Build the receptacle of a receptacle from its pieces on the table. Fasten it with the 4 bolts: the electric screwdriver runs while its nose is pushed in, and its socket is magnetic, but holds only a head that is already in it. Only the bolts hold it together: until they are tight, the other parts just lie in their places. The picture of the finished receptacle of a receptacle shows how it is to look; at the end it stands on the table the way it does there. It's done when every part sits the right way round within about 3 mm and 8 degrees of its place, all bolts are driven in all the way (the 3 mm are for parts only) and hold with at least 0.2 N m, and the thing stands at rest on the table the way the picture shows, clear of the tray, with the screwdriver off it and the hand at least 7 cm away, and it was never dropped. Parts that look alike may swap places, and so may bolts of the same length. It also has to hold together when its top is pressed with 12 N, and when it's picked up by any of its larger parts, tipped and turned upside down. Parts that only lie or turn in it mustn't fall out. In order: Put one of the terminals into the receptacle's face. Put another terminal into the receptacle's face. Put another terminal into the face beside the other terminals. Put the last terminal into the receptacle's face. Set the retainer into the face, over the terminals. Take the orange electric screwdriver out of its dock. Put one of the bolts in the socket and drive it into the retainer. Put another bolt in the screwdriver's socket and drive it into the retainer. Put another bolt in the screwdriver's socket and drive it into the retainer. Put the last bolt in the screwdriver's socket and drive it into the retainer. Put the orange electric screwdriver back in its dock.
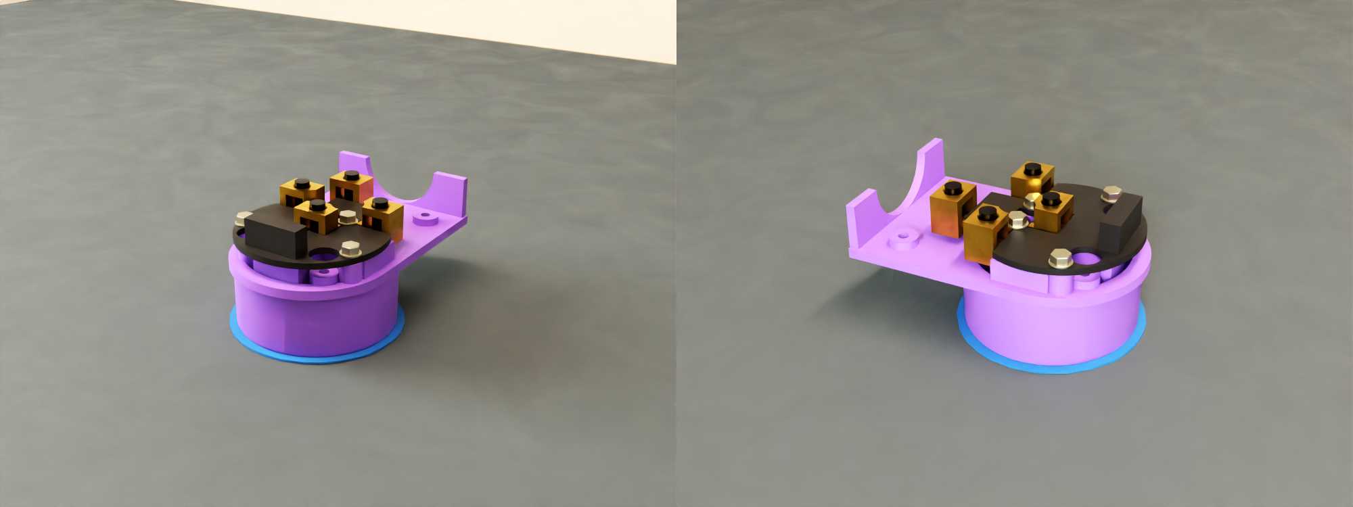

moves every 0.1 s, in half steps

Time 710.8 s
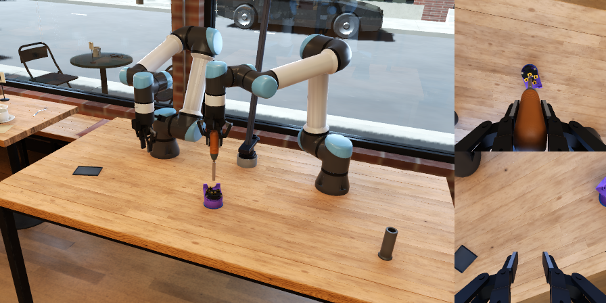C525 R431679631500600500569500427040 L502657601500600501402500519035

L571468464
L587482457
L592490454
L598490451
L597490453
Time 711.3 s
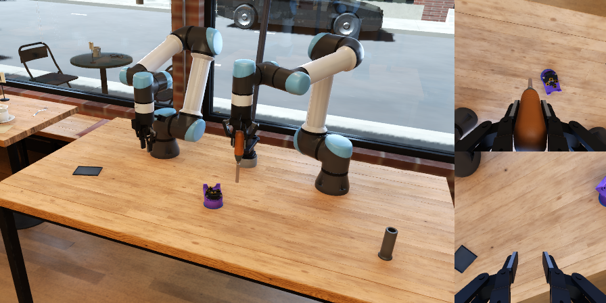C525 R431678631500600500569500427040 L527653589500600502402499519035

L595490451
L594492453
L595492451
L595490451
L595490451
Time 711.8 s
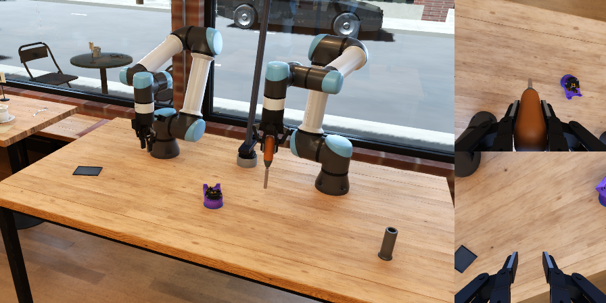C525 R431678631500600500569500427040 L553651576499600502402499519035

L595490451
L594490453
L595492451
L597492450
L595490449
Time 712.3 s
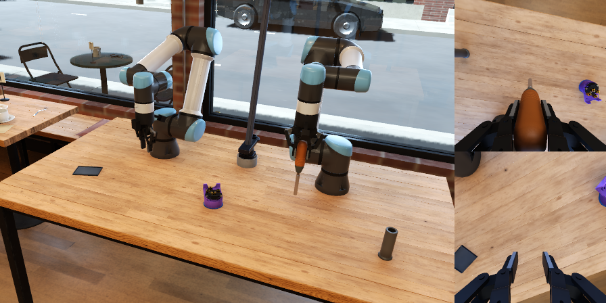C525 R431678631500600500569500427040 L579649563499600502402499519035

L594490450
L594492450
L597492450
L597490450
L598490449
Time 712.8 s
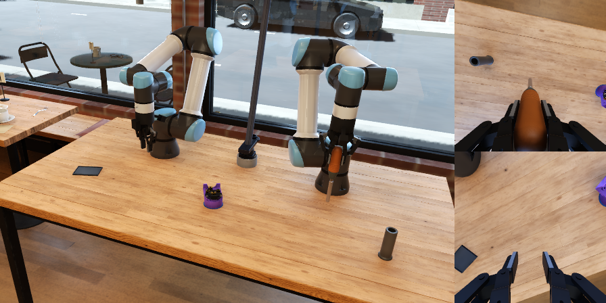C525 R431678631500600500569500427040 L603647551499600501402498519035

L594492450501500499500
L595494449
L595494451
L594492453
L597490450
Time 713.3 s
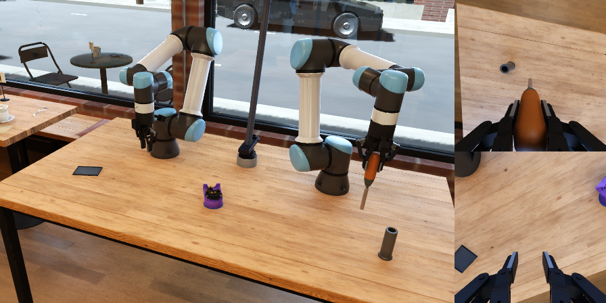C525 R431678631500600500569500427040 L631645536498600502402498519035

L595490451
L590496454
L578506460
L555520471
L528536483
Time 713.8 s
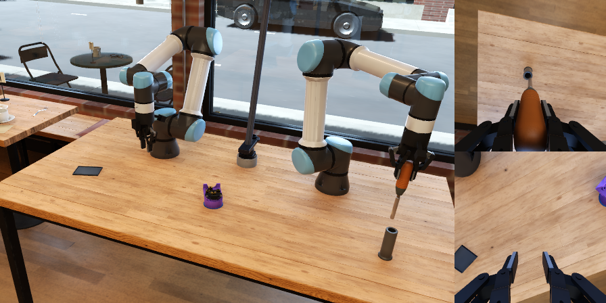C525 R431678631500600500569500427040 L651647526498600502402498519035

L510550493
L501554499
L499554501
L499558501
L500562500
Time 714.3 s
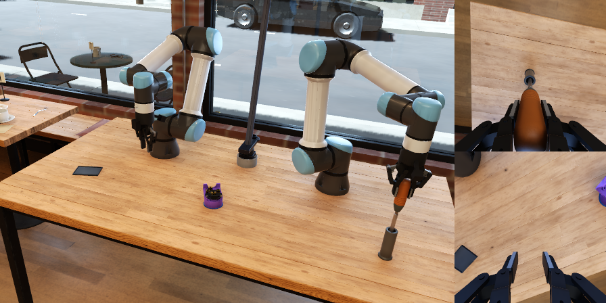C525 R431678631500600500569500427040 L652663526499600502402498519035

L500566500
L499564501
L499558501
L499552501
L499536501
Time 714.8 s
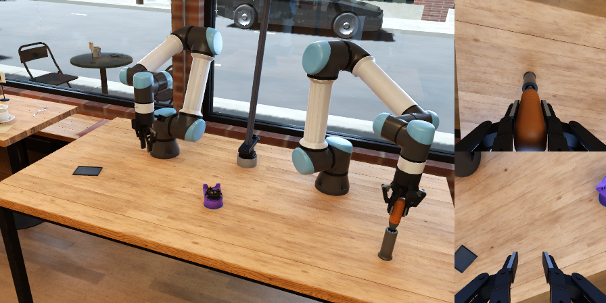C525 R431678631500600500569500427040 L652680526499600502402498519035

L500520500
L500514500
L500510500
L500506500
hold
hold
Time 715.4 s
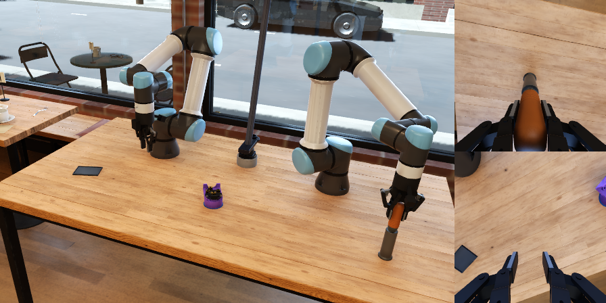C525 R431678631500600500569500427040 L652683526499600501402498519035

hold
hold
L499502501501500499527
hold
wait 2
L500498500
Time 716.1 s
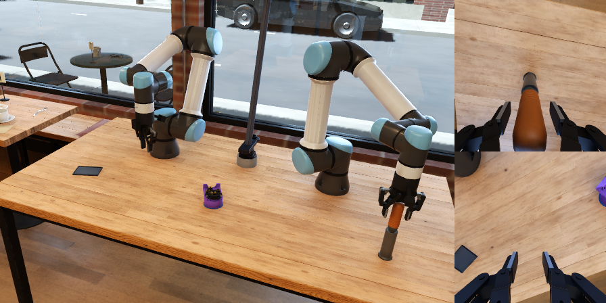C525 R431678631500600500569500427040 L652684526499600502402499519062

L500488500
L500472500
L500452500
L501436499
L501430499
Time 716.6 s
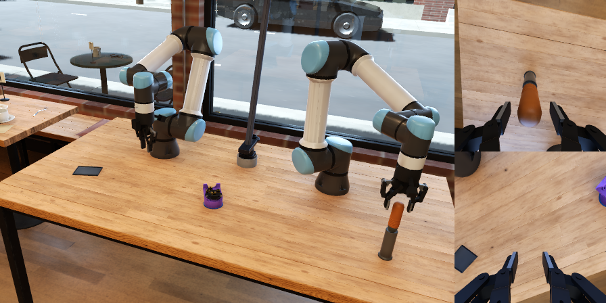C525 R431678631500600500569500427040 L652674526500600502402499519062

L500432500
L500446500
L500462500
L500484500
hold
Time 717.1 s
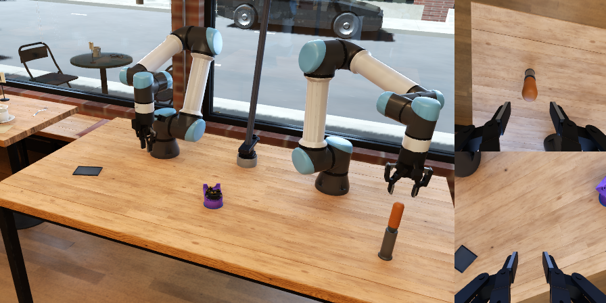C525 R431678631500600500569500427040 L652661526499600502402499519062

L501500499
hold
hold
hold
hold
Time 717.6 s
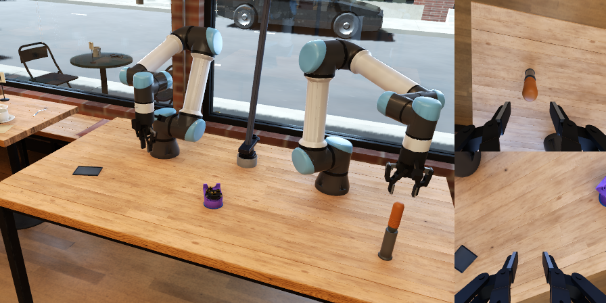C525 R431678631500600500569500427040 L652661526499600502402499519062

hold
hold
hold
hold
hold
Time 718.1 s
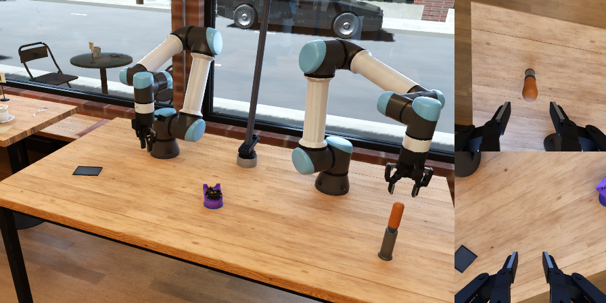C525 R431678631500600500569500427040 L652661526499600502402499519062

done
